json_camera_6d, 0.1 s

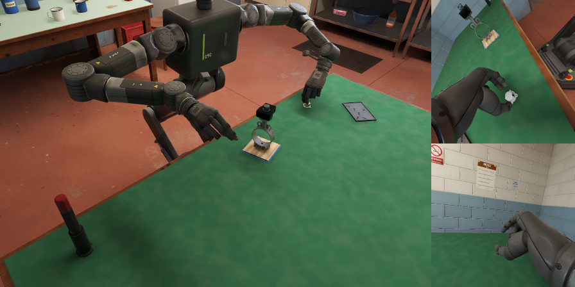R 45 -20 880, 72 68 12, 15 1 -99, 20, tips 15 22 124, 15 71 125, 7 43 74, -10 41 66, -22 39 60. L 433 -210 1491, 0 77 64, 60 -51 61, 37, tips 15 -21 125, 24 -72 125, 6 -73 125, -10 -40 66, -21 -39 60. Base. Camera 835, 0 -77 -64
{"right": {"position": [0.045, -0.020, 0.880], "rotation": [0.673, -0.734, 0.089, 0.147, 0.015, -0.989], "gripper": 0.020, "thumb": [0.015, 0.022, 0.124], "index": [0.015, 0.071, 0.125], "middle": [0.007, 0.043, 0.074], "ring": [-0.010, 0.041, 0.066], "little": [-0.022, 0.039, 0.060]}, "left": {"position": [0.433, -0.210, 1.491], "rotation": [-0.797, -0.387, 0.464, 0.604, -0.513, 0.610], "gripper": 0.037, "thumb": [0.015, -0.021, 0.125], "index": [0.024, -0.072, 0.125], "middle": [0.006, -0.073, 0.125], "ring": [-0.010, -0.040, 0.066], "little": [-0.021, -0.039, 0.060]}, "base": [0.000, 0.000, 0.000]}

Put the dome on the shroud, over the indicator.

{"right": {"position": [0.045, -0.020, 0.880], "rotation": [0.673, -0.734, 0.088, 0.147, 0.016, -0.989], "gripper": 0.020, "thumb": [0.015, 0.022, 0.124], "index": [0.015, 0.071, 0.125], "middle": [0.006, 0.044, 0.074], "ring": [-0.010, 0.041, 0.065], "little": [-0.022, 0.040, 0.059]}, "left": {"position": [0.434, -0.200, 1.503], "rotation": [-0.797, -0.388, 0.463, 0.604, -0.504, 0.617], "gripper": 0.036, "thumb": [0.015, -0.021, 0.125], "index": [0.024, -0.072, 0.125], "middle": [0.006, -0.073, 0.125], "ring": [-0.010, -0.040, 0.066], "little": [-0.021, -0.039, 0.060]}, "base": [0.000, 0.000, 0.000]}
